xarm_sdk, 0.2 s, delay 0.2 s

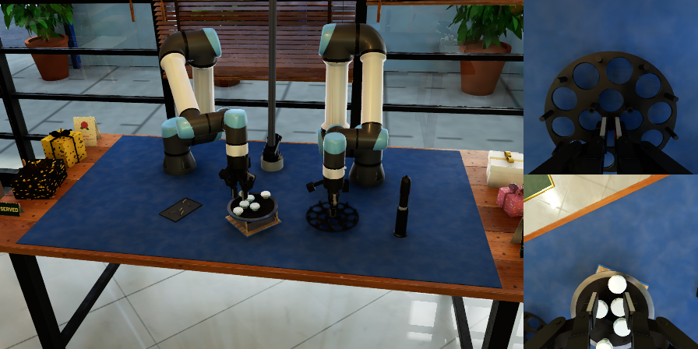R 494 -27 919, 13 1 -99, -37 -93 -6, 35. L 410 300 821, -1 0 -100, -98 -17 1, 9. Camera 2000 386 1867, -85 -19 -49, -19 98 -4
right.set_servo_cartesian([493.6, -26.9, 919.3, -176.3, -6.7, -22.4])
right.set_gripper_position(346)
left.set_servo_cartesian([410.5, 299.7, 821.2, 179.4, 0.0, -79.9])
left.set_gripper_position(86)

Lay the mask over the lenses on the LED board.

right.set_servo_cartesian([487.6, -5.0, 963.2, -168.4, -21.5, -19.2])
left.set_servo_cartesian([432.6, 277.1, 878.1, 166.5, -3.5, -79.9])
left.set_gripper_position(5)
